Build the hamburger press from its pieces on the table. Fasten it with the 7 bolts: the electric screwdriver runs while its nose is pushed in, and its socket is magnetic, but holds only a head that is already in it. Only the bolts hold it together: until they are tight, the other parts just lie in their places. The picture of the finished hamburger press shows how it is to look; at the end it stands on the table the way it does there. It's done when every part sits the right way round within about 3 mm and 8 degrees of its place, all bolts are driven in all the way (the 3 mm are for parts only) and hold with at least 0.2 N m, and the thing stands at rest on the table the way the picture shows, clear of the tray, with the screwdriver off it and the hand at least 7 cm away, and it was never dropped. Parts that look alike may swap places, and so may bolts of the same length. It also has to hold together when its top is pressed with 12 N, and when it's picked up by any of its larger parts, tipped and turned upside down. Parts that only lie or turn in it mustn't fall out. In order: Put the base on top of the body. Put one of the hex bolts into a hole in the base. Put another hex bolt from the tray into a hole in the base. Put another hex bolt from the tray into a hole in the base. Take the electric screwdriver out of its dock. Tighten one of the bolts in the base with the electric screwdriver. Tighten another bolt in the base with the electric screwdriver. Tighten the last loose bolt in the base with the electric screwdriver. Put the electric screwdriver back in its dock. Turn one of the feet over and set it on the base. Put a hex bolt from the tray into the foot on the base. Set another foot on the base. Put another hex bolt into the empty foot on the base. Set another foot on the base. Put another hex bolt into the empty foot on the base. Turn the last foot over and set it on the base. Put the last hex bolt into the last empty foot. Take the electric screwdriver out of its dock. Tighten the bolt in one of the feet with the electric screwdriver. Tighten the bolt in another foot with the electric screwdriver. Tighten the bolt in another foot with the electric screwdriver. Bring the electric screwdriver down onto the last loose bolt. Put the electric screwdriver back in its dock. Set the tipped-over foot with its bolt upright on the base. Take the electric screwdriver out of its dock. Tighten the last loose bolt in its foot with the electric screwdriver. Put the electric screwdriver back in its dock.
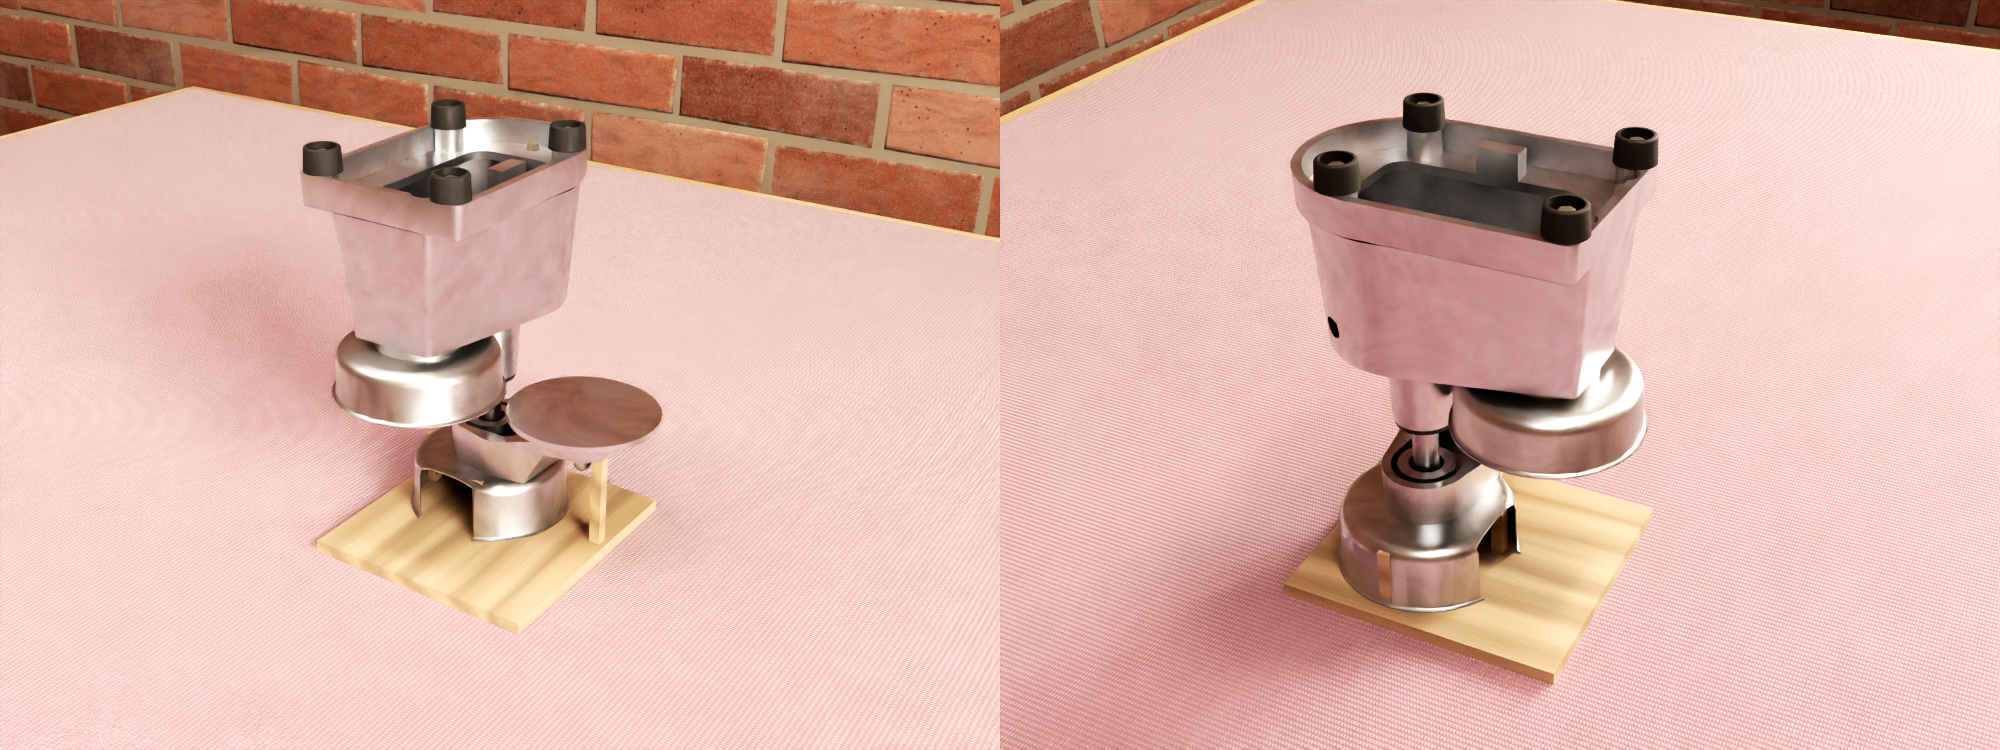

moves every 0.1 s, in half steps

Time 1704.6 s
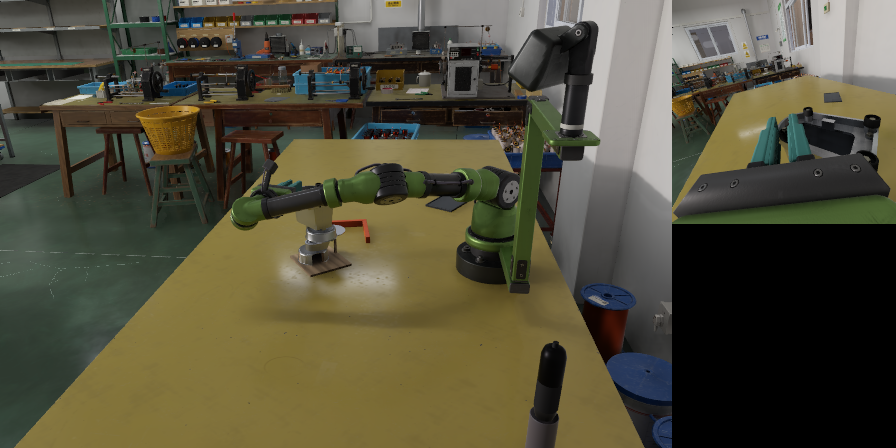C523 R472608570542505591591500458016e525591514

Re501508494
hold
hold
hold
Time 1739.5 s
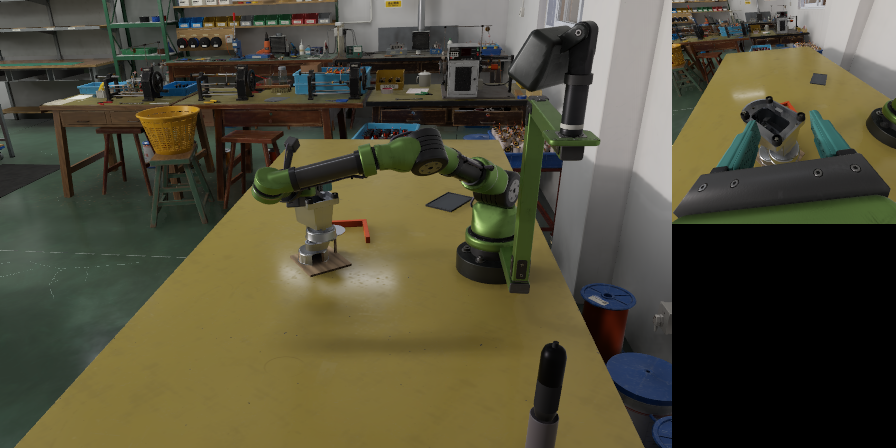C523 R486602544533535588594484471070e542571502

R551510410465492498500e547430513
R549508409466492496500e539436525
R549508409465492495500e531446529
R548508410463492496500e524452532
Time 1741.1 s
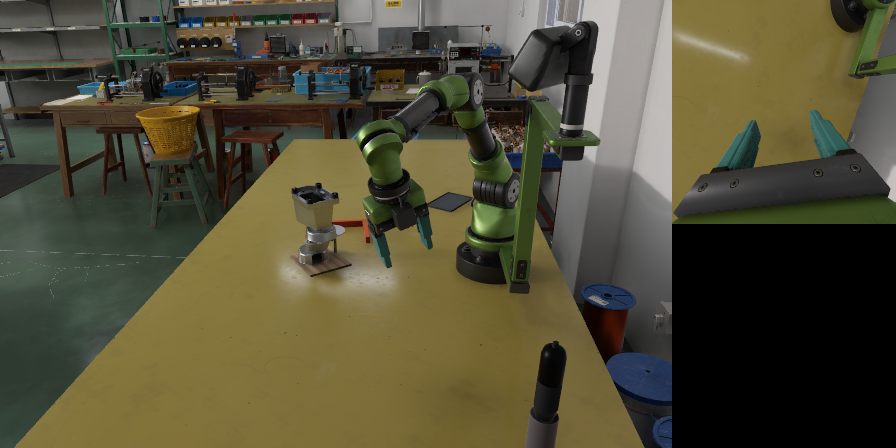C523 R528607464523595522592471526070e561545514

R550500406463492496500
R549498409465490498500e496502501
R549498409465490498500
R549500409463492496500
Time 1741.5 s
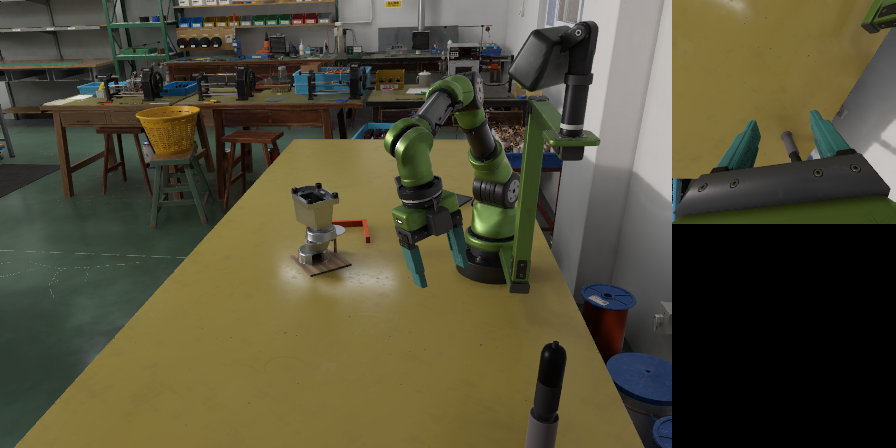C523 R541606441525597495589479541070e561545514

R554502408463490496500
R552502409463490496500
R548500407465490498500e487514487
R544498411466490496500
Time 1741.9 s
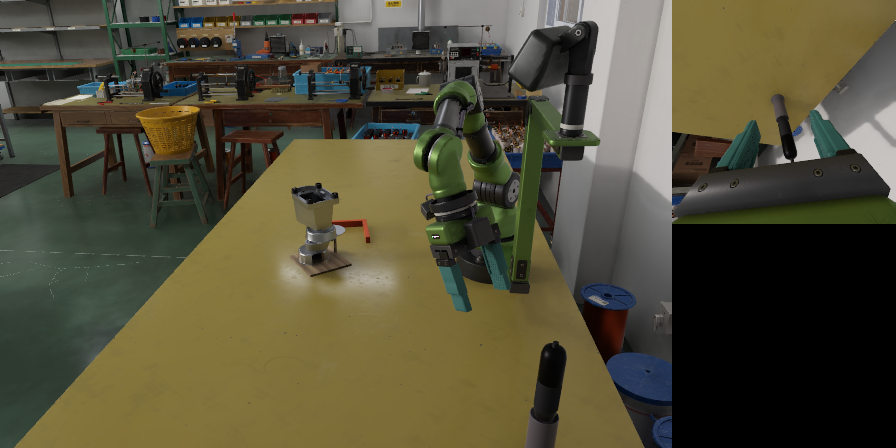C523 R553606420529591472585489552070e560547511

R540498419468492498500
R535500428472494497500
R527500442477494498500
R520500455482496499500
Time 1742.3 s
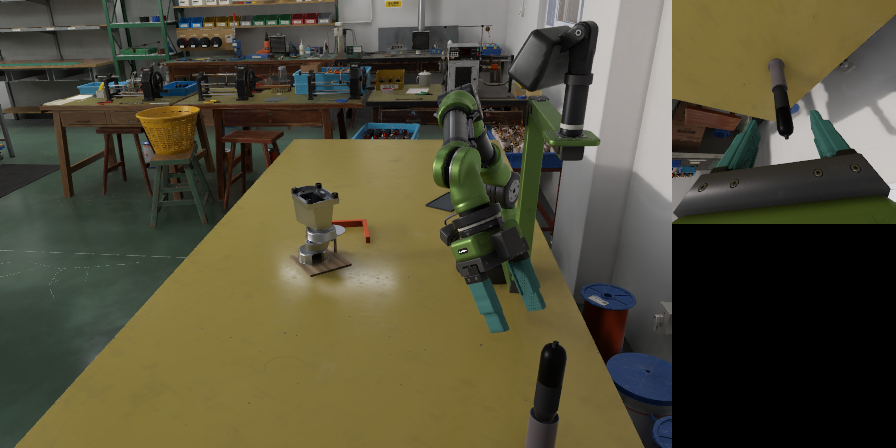C523 R561606406533584456582498558070e559551507

R515500470487498500500e489512493
R506500485
hold
R499502498
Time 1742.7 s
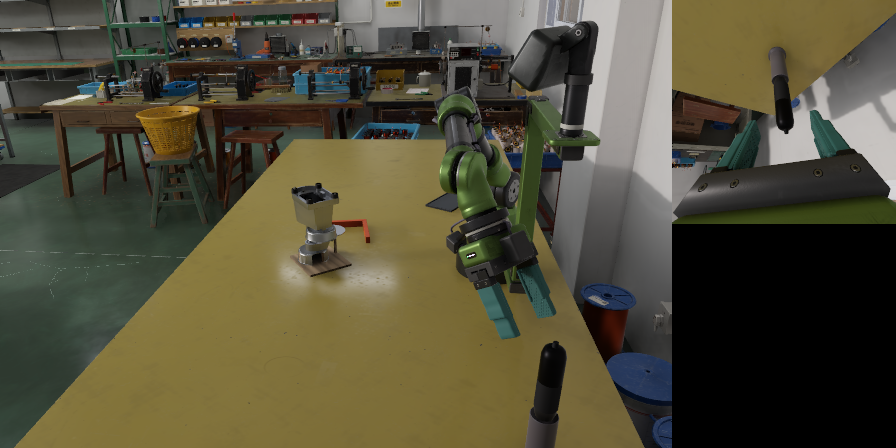C523 R562606403533582453581500558070e558552506

hold
hold
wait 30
R500500500500498500486
R502502499
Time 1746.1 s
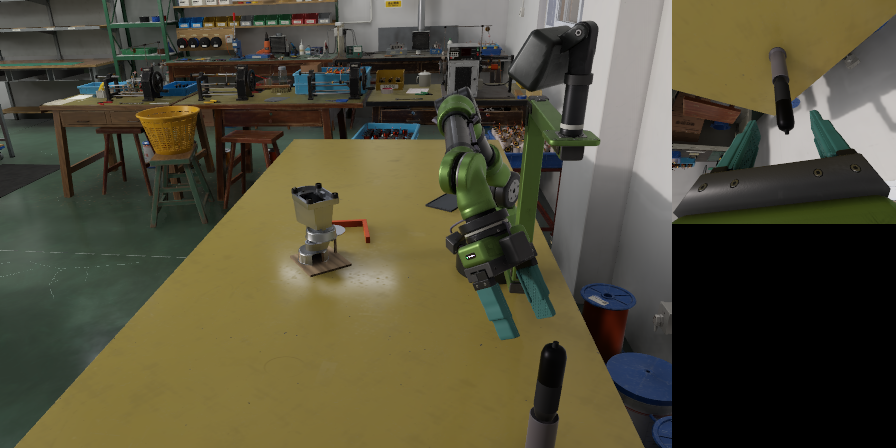C523 R562606403533582454581500558070e557552506

R503508495
R507518489
R510526484
R515534480
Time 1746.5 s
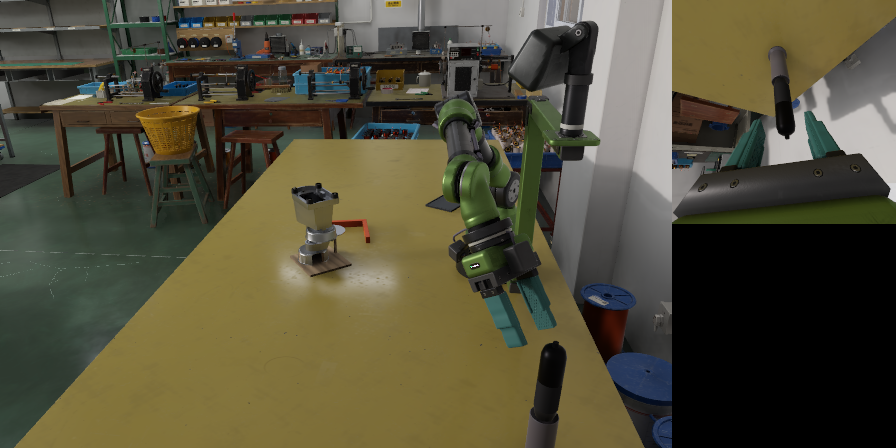C523 R563609401534582454581500559056e557554504

R517540476
R518542475
R515538477
R513534482499500498500
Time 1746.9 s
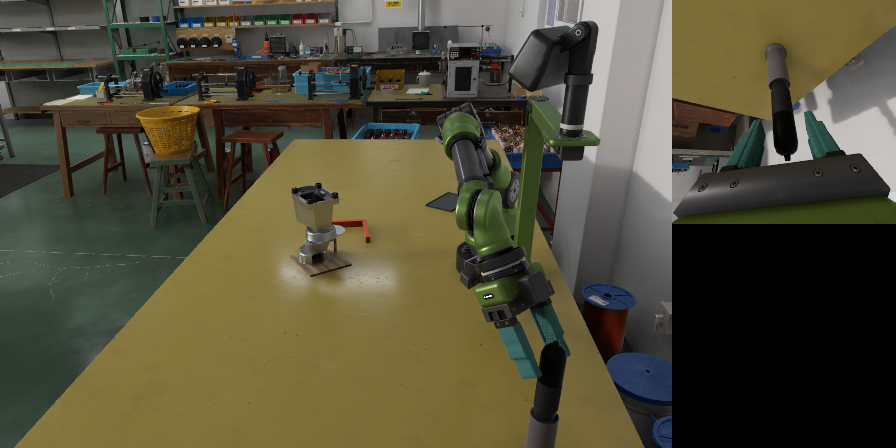C523 R567618395534582454581500559056e558559498

R510528484
R510522487
R507518489
R505514493
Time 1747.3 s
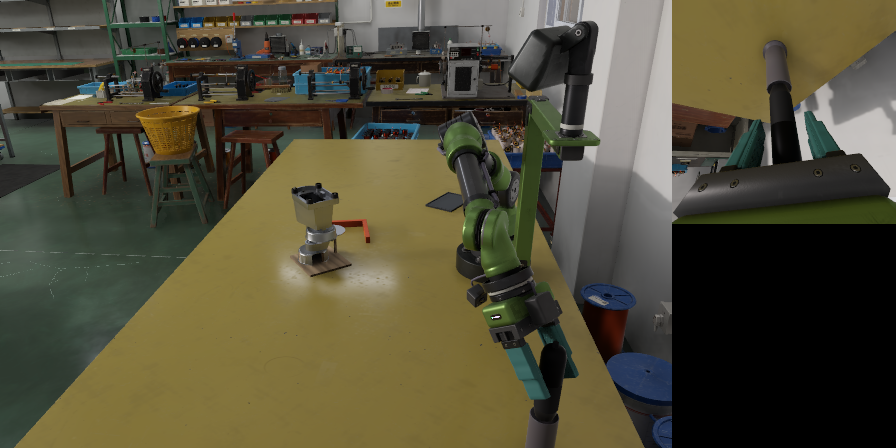C523 R569624392534582453581500559056e558562495

R503508495
R503504497
R502502499500500500460
R500500500500500500460
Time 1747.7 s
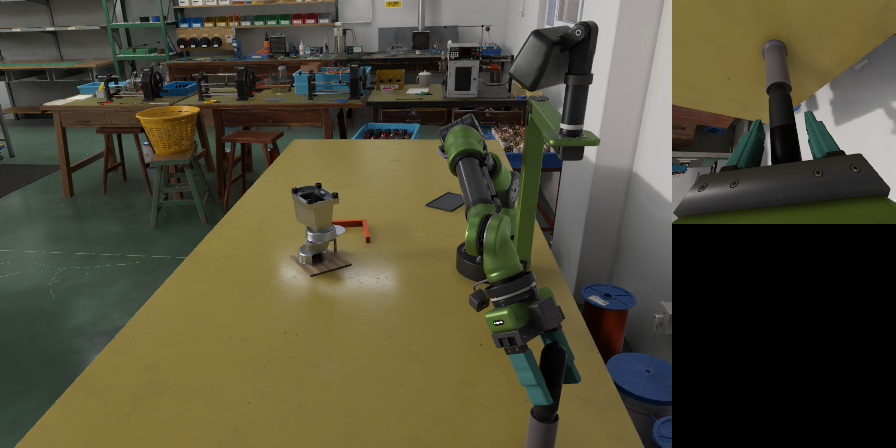C523 R570625392534582453581500559056e558563495

R500500500500500500460
hold
R500500500500500500460
R500500500500500500462
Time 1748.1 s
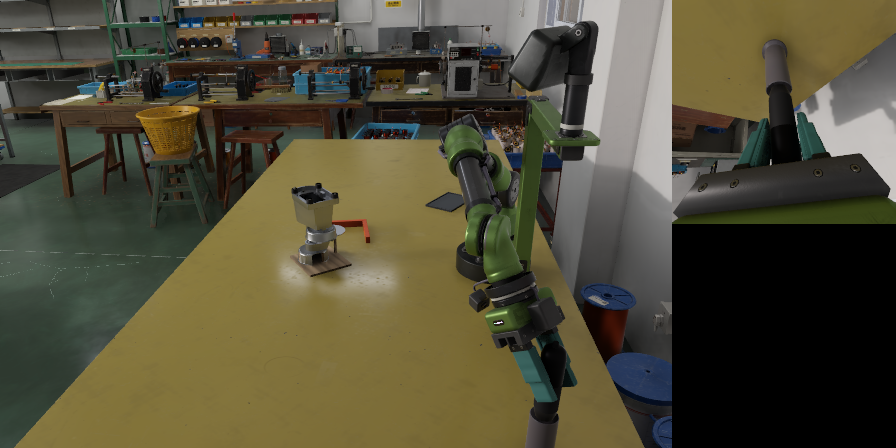C523 R570625392534582453581500559037e558563495

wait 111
R500498500
R500492500e494502502
R500484500
R500474500e491500505
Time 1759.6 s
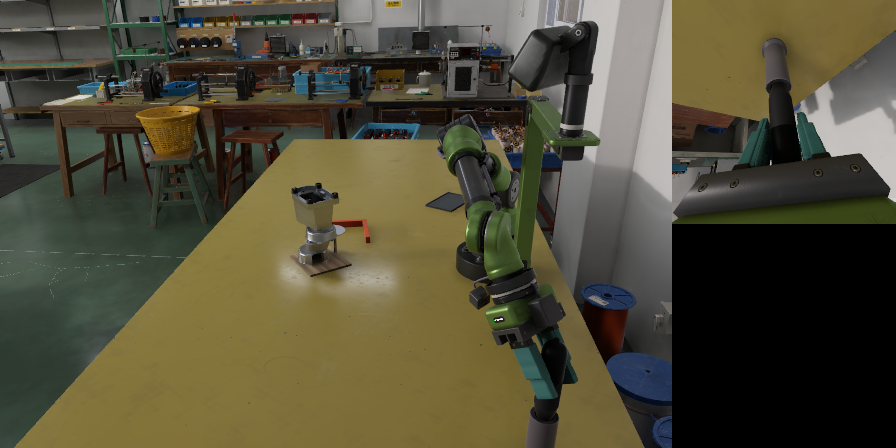C523 R570623392534582454581500559037e557563495

R498464501
R498456501e494498505
R502448499e494500505
R500446500e494502502
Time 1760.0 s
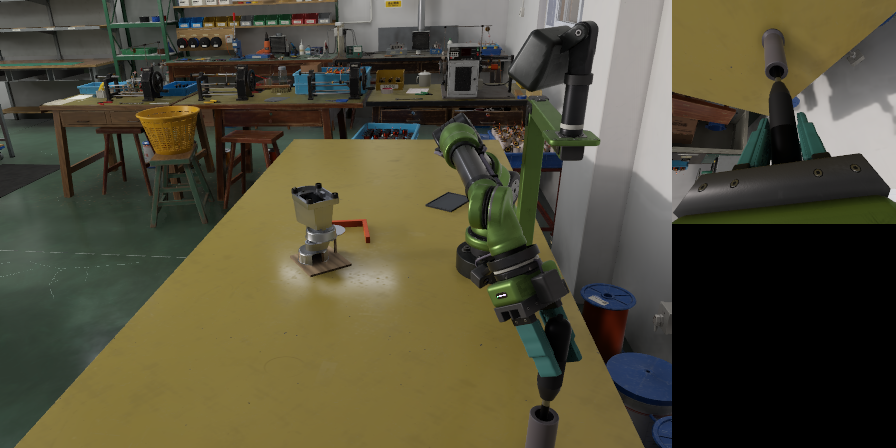C523 R570613392534582454581500559037e556563496

R498442501e496502501
R500442500
R500442503500502500500e507494499
R496442508501504502500
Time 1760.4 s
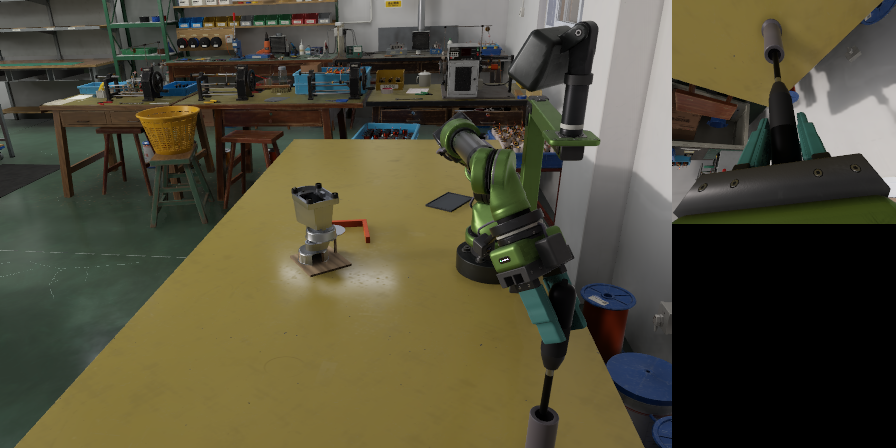C523 R569600393533582454582500558037e556563496

R487448518504510502500
R483458529506514501500
R474468544510522500500
R465474559514530501500
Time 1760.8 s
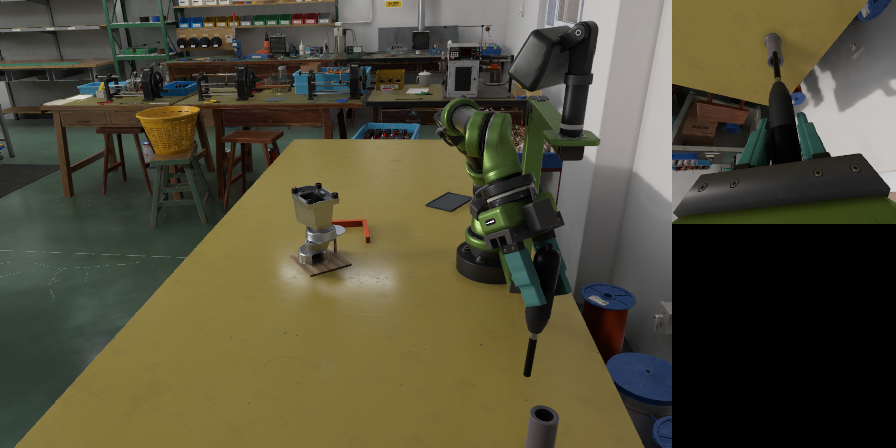C523 R565592400526585454589497546037e557556502

R457478574515538503500
R449484583517542502500
R447486587517544502500
R446486590517546502500
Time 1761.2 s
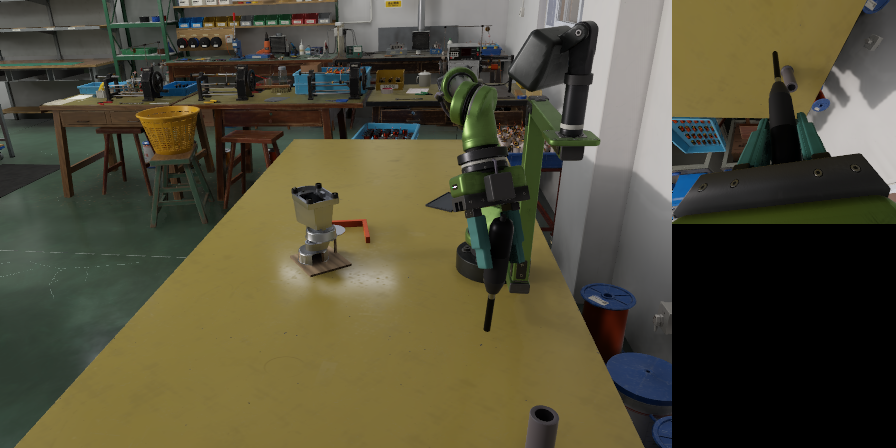C523 R554588419510591459599495514037e560544517

R446486590517548502500
R445488591517548502500
R446488592514548501500
R446488592513550503500
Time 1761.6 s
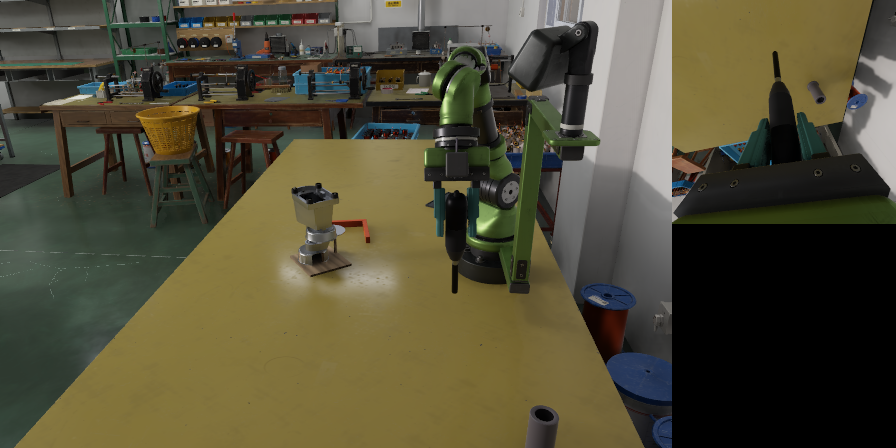C523 R543586436497594467598496482037e569536530

R446486590513552503500
R448486588513552503500
R448486591513550503500
R448486591511552504500
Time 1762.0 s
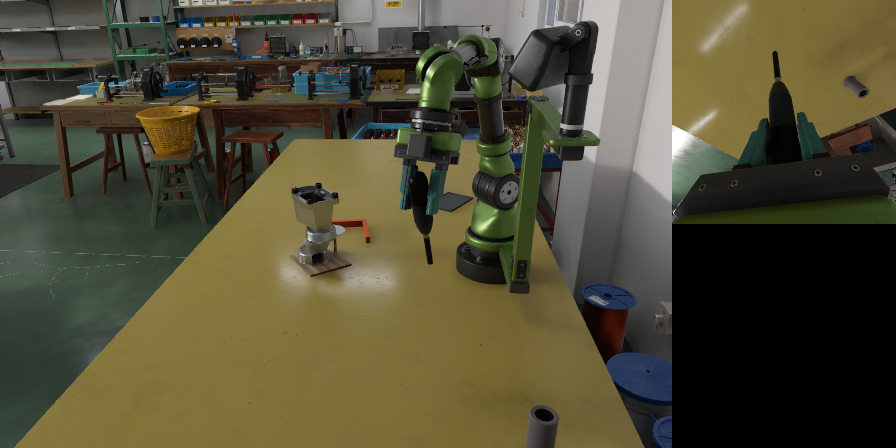C523 R530583459483597481581502441037e577532537

R446488590508554504500
R446488590508552504500
R448486591509552505500
R449488596509554505500
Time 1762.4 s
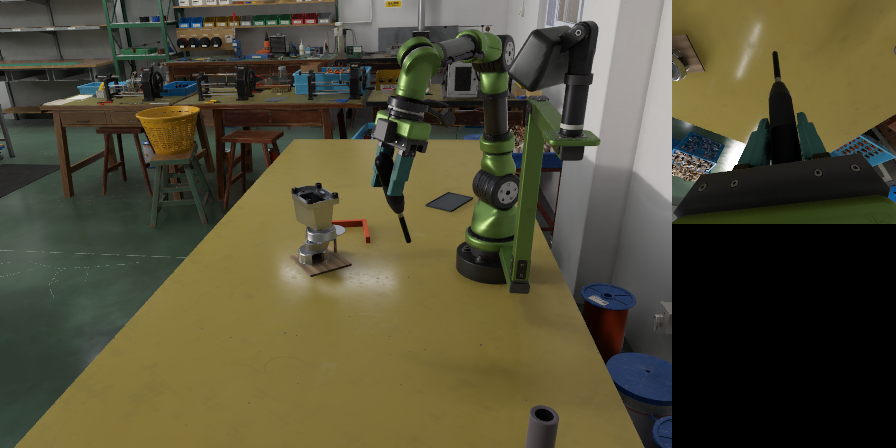C523 R519580479475597495550509414037e583530541

R450488594508554507500
R449486593506554508500
R449484590506554508500
R451484589505554506500
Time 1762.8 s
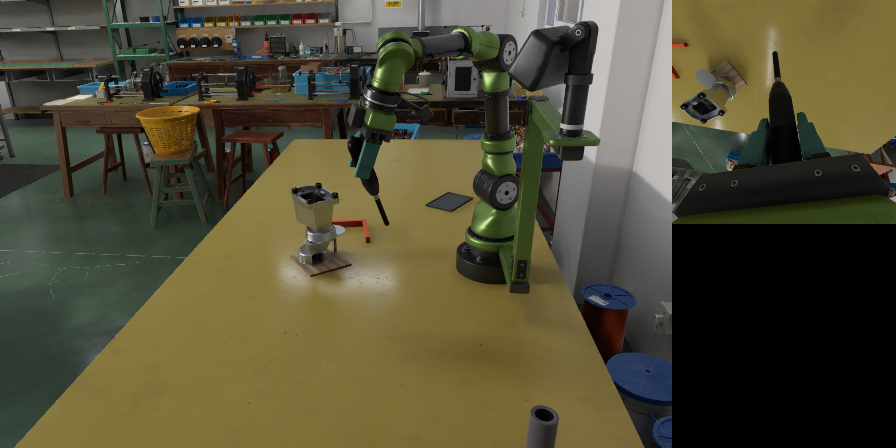C523 R509578497471595509516514402037e584530543

R451484589505554509500
R454484589506554511500
R455482591506554511500
R455482591504554512500
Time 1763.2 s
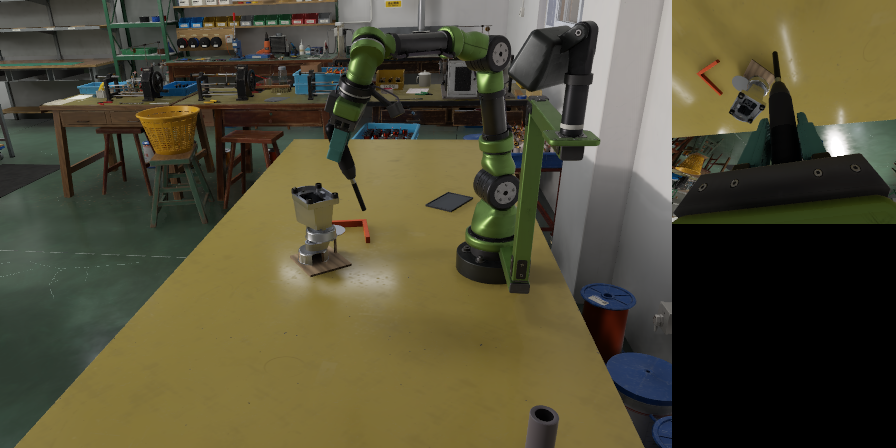C523 R497574520472592527468518407037e580530544

R455484591504556512500
R456484589504556512500
R456484589506554513500
R458484588504554515500
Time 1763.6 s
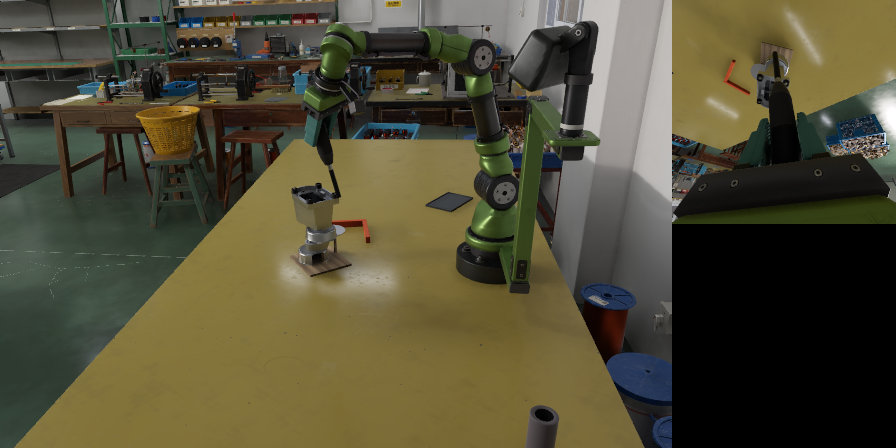C523 R487571540478588541431515430037e573532544

R456484589504554515500
R454484589507554515500
R455486588507550515500
R460486581505546516500
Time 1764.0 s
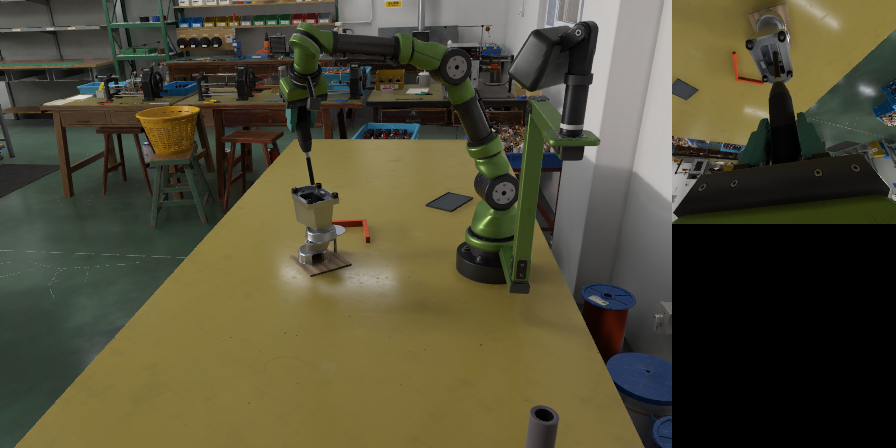C523 R478568559487585552407508464037e561536545

R466486569506542513500
R473490553506534511500
R481494536503522507500
R489494524502514506500
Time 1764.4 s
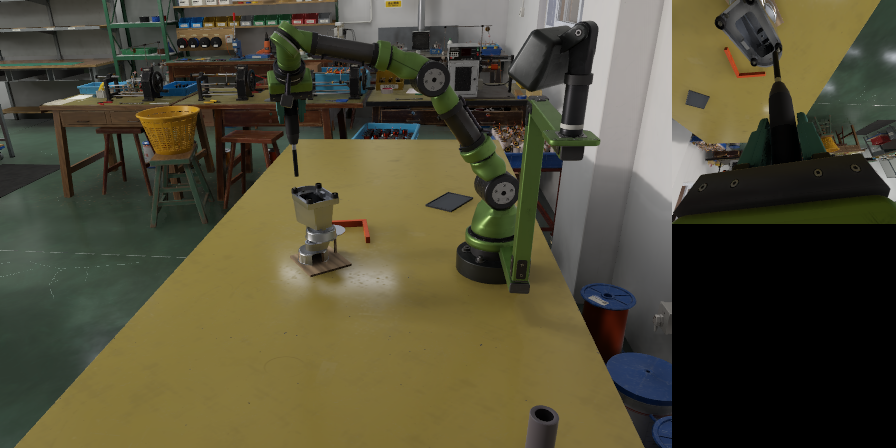C523 R473566569493582556401502485037e550542545

R494496515503508503500
hold
hold
R499498498500500500500
hold
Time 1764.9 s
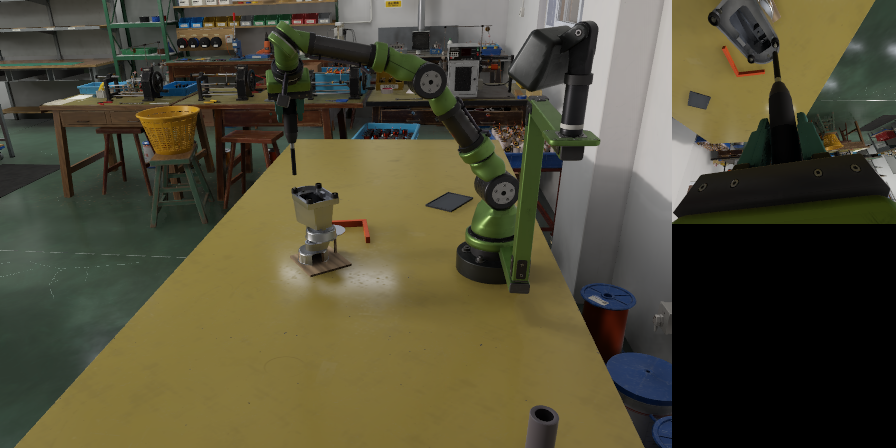C523 R472566571494582557401501488037e549543545

hold
R502500499
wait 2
R500498500
hold
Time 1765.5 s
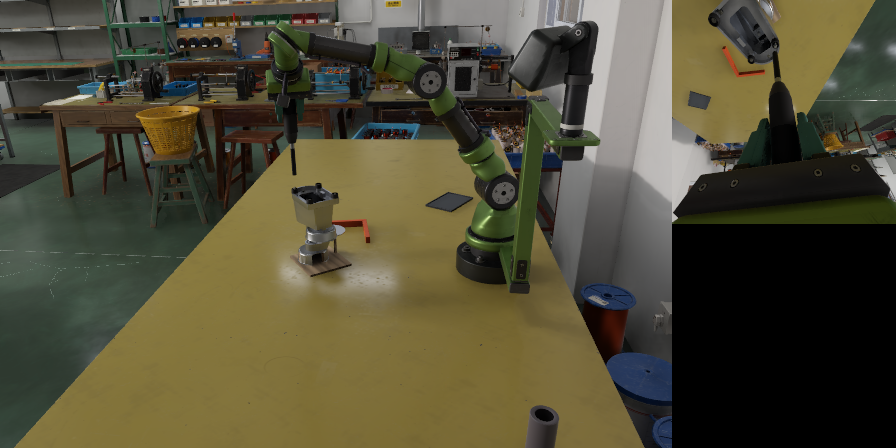C523 R472566571494582557401501488037e549543545

hold
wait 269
R501502502498500501500
R500506503
R501510504498500501500
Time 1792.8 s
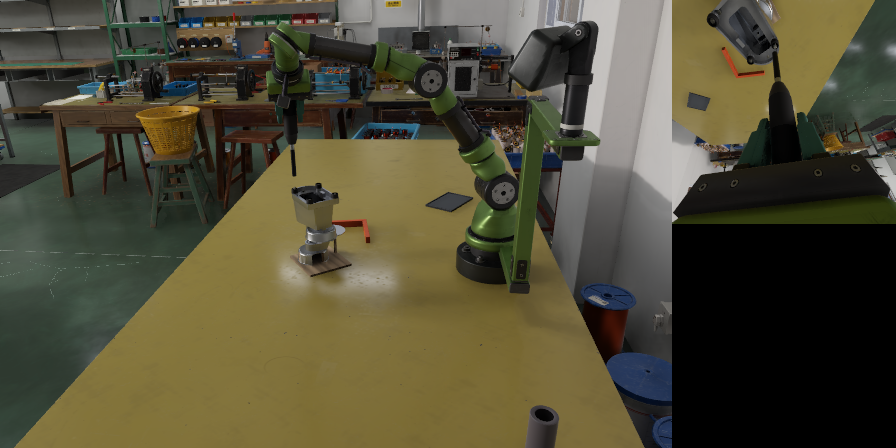C523 R472567572494582557401500488037e549543546

R502514506497500503500
R503518510494500502500
R502520512494500502500
R500520510494500502500
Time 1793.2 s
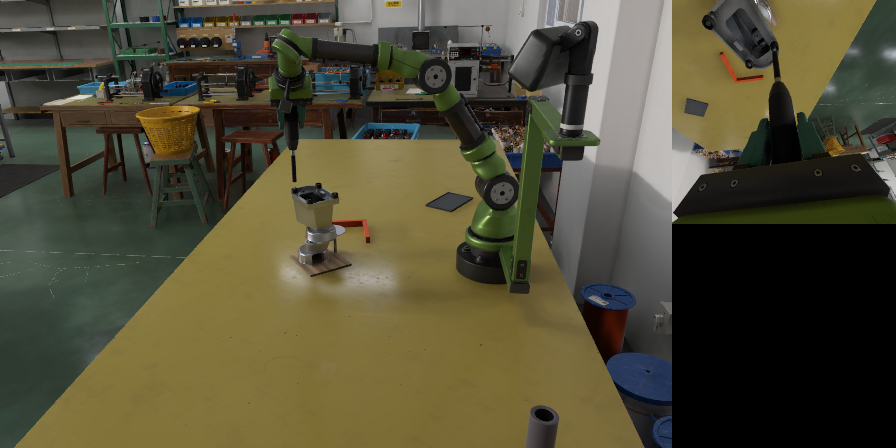C523 R472571574492584554401498489037e552541548

R501516507
R502512506498500501500
R503506503498500501500
R501502502
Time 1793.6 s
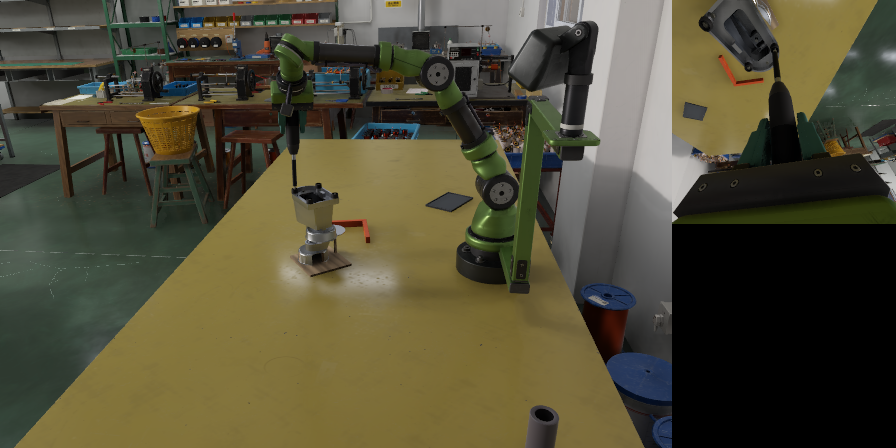C523 R472574575491585552401497489037e554540549

hold
hold
hold
Re501500486
hold
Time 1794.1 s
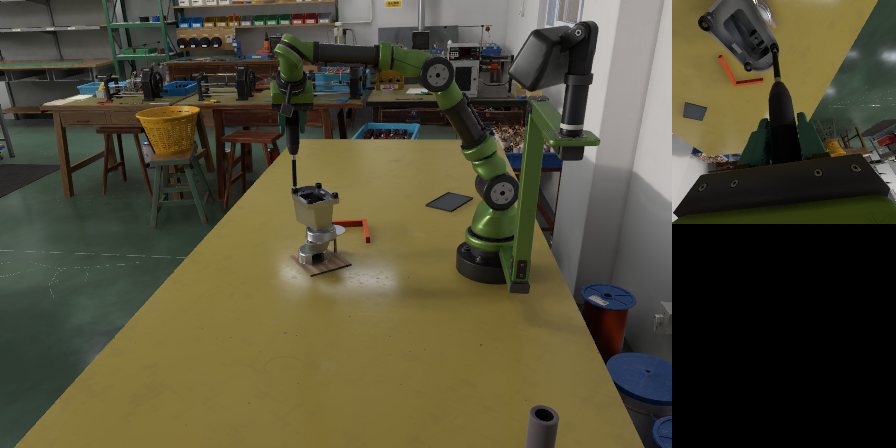C523 R472574575491585552401497489037e554540548

hold
hold
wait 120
R500498497
hold
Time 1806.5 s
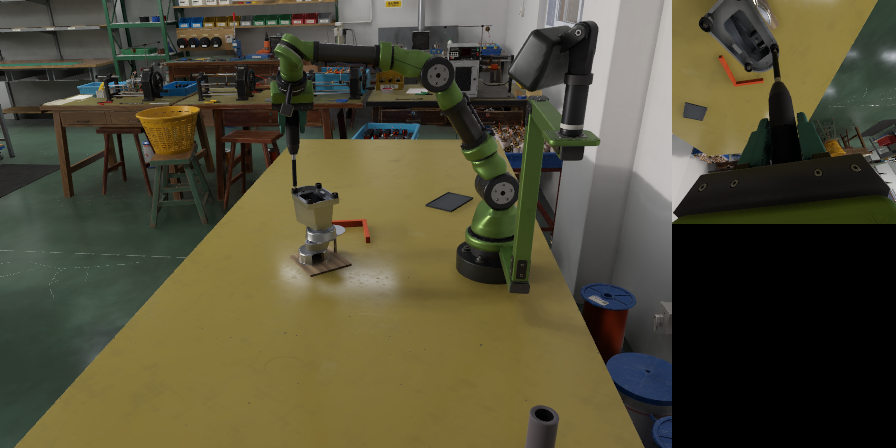C523 R472574575491585552401497489037e554540547

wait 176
R500500500
R500502500
R500504500
R500506500
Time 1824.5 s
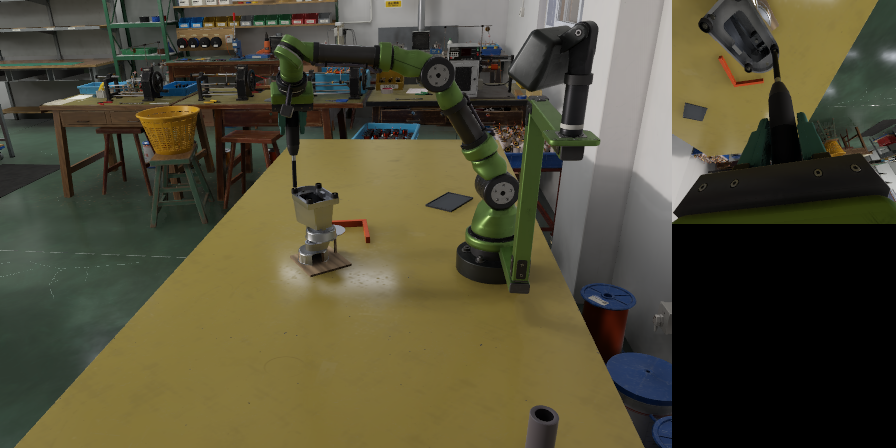C523 R472575575491585552401497489037e554540547

R500506500
R500510500500500500500
R500512500
R500512500
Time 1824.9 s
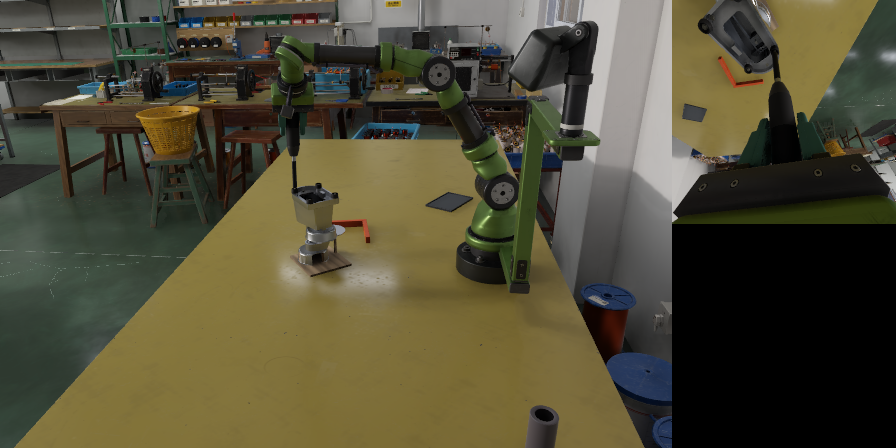C523 R472575575491585552401496489037e554540548

hold
hold
R499508498
hold
